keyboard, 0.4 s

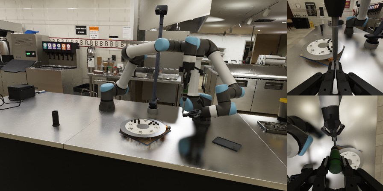R 284 197 1096, -2 100 -1, -43 -1 -90, 30. L 307 395 1088, -91 30 30, 32 0 95, 2. Camera 532, 1 25 97, 100 -5 0

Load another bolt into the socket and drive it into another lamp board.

R> s1 q8 x30 L> x2
